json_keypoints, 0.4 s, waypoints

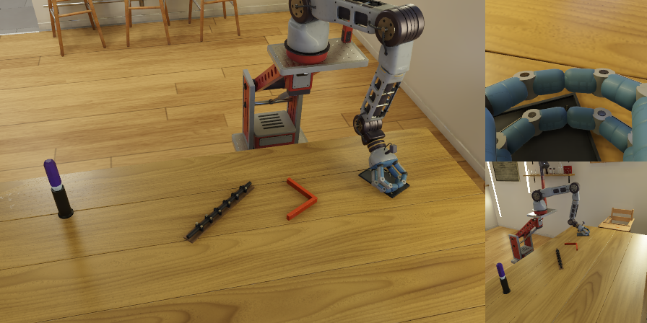R 783 140 24, 85 11 -52, 18 -98 8, 0, tips 18 -7 129, 18 5 130, -18 7 130, -18 -7 130. Base. Camera 1802 -615 1125, -75 17 -64, 22 98 1
{"arm": {"points": [680.7, 126.8, 86.0, 780.8, 149.6, 23.1, 784.4, 129.9, 24.8], "thumb": [18.4, -6.8, 129.4], "index": [18.4, 5.5, 129.7], "middle": [-18.4, 7.3, 130.1], "ring": [-18.4, -6.7, 130.1]}, "base": [0.0, 0.0, 0.000]}

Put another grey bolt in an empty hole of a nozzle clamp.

{"arm": {"points": [673.2, 143.5, 86.2, 773.8, 166.2, 24.1, 776.4, 146.4, 24.2], "thumb": [18.4, -3.3, 127.9], "index": [18.4, -1.8, 125.8], "middle": [-18.4, -1.4, 125.8], "ring": [-18.4, 1.8, 125.8]}, "base": [0.0, -0.2, 0.000]}
